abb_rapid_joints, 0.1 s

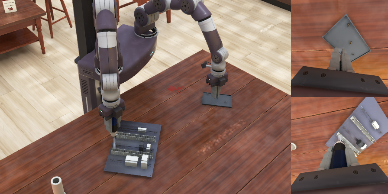R joints 56 7 30 106 0 37 -37, 249 -466 173, 0 0 -100, 32 95 0, 33. L joints -15 46 18 82 3 32 -22, 512 64 56, 5 -4 -100, 55 83 -1, 8. Torso joints 668. Base. Camera 860 -1362 1218, -35 68 -64, 89 46 1
T_ROB_R: MoveAbsJ [55.7,6.9,30.5,105.7,0.2,36.9,-37.1], vmax, fine, tool0;
T_ROB_R: g_MoveTo 32.5;
T_ROB_L: MoveAbsJ [-14.6,45.8,17.7,81.5,3.0,31.9,-21.6], vmax, fine, tool0;
T_ROB_L: g_MoveTo 8.4;
Set_torso [667.6];
Set_base [0.0,0.0,0.0];

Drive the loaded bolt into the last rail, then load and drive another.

T_ROB_R: MoveAbsJ [55.7,6.8,30.4,105.7,0.3,37.0,-37.2], vmax, fine, tool0;
T_ROB_R: g_MoveTo 0.4;
T_ROB_L: MoveAbsJ [-11.7,47.0,18.2,80.6,4.7,30.4,-33.8], vmax, fine, tool0;
T_ROB_L: g_MoveTo 9.2;
Set_base [0.0,0.1,0.0];
